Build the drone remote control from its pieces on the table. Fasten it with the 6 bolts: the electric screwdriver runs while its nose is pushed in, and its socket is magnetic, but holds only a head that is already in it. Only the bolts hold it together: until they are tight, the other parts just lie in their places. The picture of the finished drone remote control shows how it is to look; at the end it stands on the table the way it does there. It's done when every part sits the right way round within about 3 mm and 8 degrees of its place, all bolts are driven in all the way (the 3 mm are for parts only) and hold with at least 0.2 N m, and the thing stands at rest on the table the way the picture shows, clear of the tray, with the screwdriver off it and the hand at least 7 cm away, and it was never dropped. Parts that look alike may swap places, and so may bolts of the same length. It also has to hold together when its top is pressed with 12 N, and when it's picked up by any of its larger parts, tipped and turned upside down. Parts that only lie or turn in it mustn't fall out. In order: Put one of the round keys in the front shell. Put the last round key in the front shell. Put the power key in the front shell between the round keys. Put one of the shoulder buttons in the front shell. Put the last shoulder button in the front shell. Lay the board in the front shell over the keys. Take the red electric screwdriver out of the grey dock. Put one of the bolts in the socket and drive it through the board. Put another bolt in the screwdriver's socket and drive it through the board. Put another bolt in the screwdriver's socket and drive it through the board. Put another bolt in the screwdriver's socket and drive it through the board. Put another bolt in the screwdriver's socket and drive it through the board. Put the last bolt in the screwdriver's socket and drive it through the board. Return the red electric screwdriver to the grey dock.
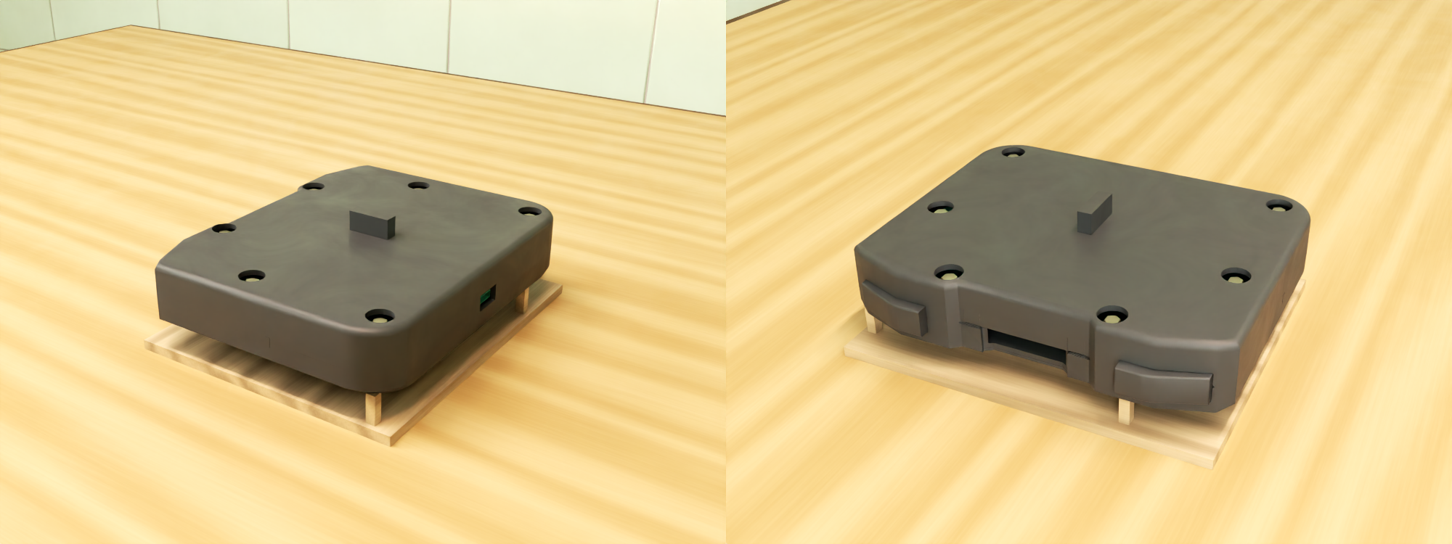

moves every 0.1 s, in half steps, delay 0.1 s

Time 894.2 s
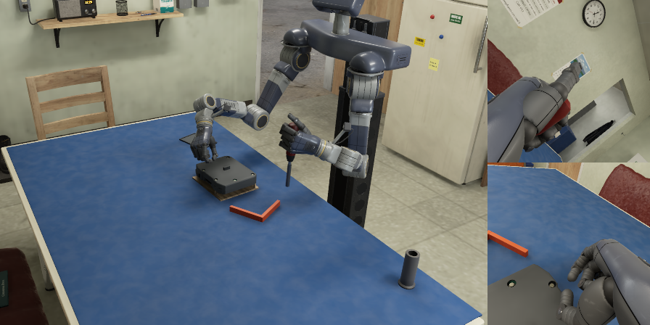C527 R474713669534590473462488408004t517533606i518561607m506543574r490540566l479539560e515703756 L533657629428472564559524577000t569407579i521455589m505466578r489472563l473462572e609718680

R498484509502500500500 L564494437500462502500
R498484509 L564496437500464502500
R498484509 L562496438500464502500
R496484509 L560496438500462502500m500499493
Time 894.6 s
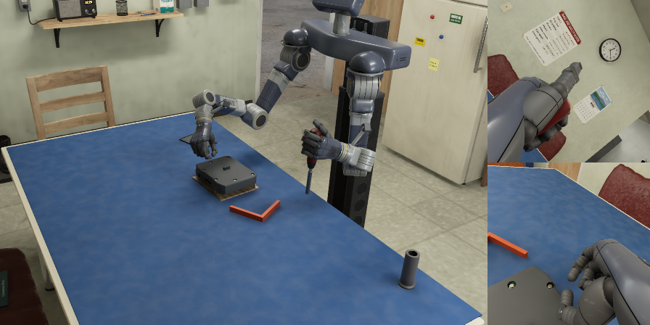C527 R473710670535590474462489408004t517533606i518561607m506543574r490540566l479539560e513702756 L547656614414470540534524591000t569407579i521455589m505466578r489472563l473462572e609719683

R498486509 L558494438500462500500
R498486509502498500500 L558494438502462500500e509500494
R498486509 L560492438502462502500
R498486509 L562492438502462502500
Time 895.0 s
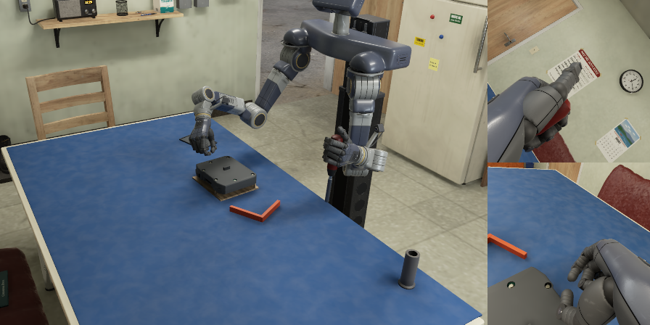C527 R473707671535590475462489408004t517533606i518561607m506543574r490540566l479539560e512701756 L559656598406469514507523597000t569407579i521455589m505466578r489472563l473462572e610719683

R498486509 L562494438502462500500r500498495
R498486509502502500500 L562496438502462500500
R498486509 L556494439502462500500l500500497
R498486511 L553492437502462500500
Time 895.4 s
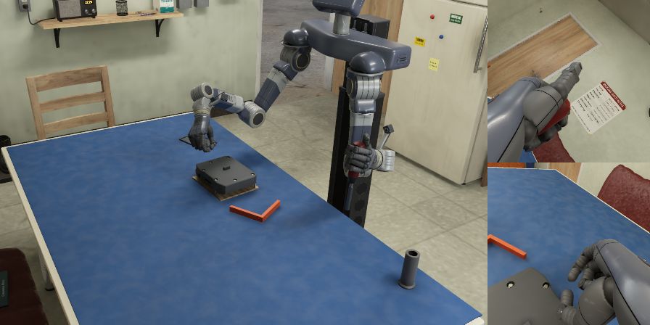C527 R472704673535591476462490408004t517533606i518561607m506543574r490540566l479539560e511700756 L573655582406468487479522595000t569407579i521455588m505466578r489472563l473462572e611719680

R498486513 L553494437502462500500
R498486511502500500500 L553496437502462500500
R496486509 L553496435502460500500
R496486509 L553496435502460498500m500499493
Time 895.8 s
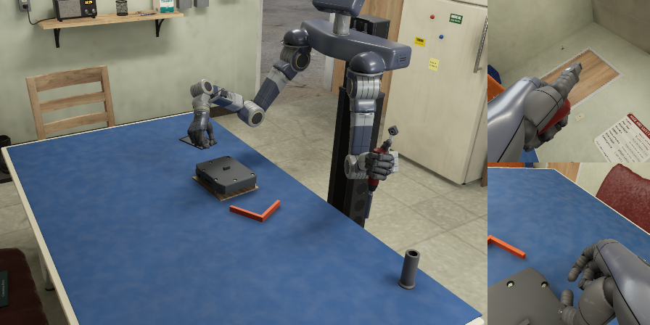C527 R471702675535591477462491408004t517533606i518561607m506543574r490540566l479539560e509699756 L585654566414468460453521586000t569407579i521455588m505466578r489472563l473462572e611718675

R496484509502500500500 L551500437504462497500
R498484511 L551502437504462499500
R500488510 L549502434502462500500
R498488509 L548504432502462498500
